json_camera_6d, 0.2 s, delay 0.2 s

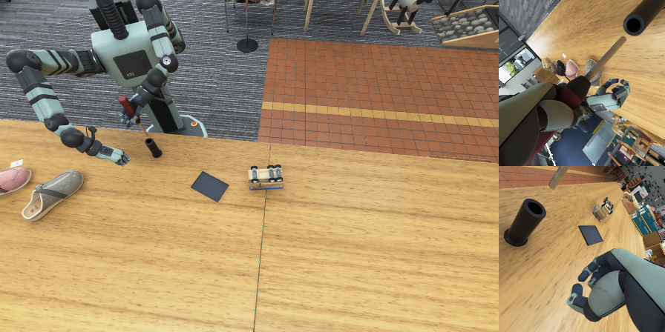R -534 -16 998, 1 49 87, 99 10 -7, 0, tips 15 30 90, 15 49 91, 5 37 62, -8 34 55. L -452 -160 905, -13 98 -17, 90 5 -42, 0, tips 15 -54 98, 18 -64 105, 4 -33 102, -10 -49 102. Base. Camera 983, -1 -49 -87
{"right": {"position": [-0.534, -0.016, 0.998], "rotation": [0.116, -0.867, 0.485, 0.993, 0.096, -0.066], "gripper": 0.000, "thumb": [0.015, 0.030, 0.090], "index": [0.015, 0.049, 0.091], "middle": [0.005, 0.037, 0.062], "ring": [-0.008, 0.034, 0.055]}, "left": {"position": [-0.452, -0.160, 0.905], "rotation": [0.405, 0.212, 0.890, 0.905, 0.048, -0.423], "gripper": 0.000, "thumb": [0.015, -0.054, 0.098], "index": [0.018, -0.064, 0.105], "middle": [0.004, -0.033, 0.102], "ring": [-0.010, -0.049, 0.102]}, "base": [0.000, 0.000, 0.000]}

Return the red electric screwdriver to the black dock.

{"right": {"position": [-0.535, -0.016, 0.998], "rotation": [0.116, -0.867, 0.485, 0.993, 0.096, -0.066], "gripper": 0.000, "thumb": [0.015, 0.031, 0.090], "index": [0.015, 0.049, 0.091], "middle": [0.005, 0.037, 0.062], "ring": [-0.008, 0.033, 0.056]}, "left": {"position": [-0.458, -0.147, 0.931], "rotation": [0.400, 0.212, 0.892, 0.907, 0.052, -0.419], "gripper": 0.000, "thumb": [0.017, -0.075, 0.083], "index": [0.018, -0.057, 0.105], "middle": [0.005, -0.026, 0.098], "ring": [-0.010, -0.050, 0.102]}, "base": [0.000, 0.000, 0.000]}
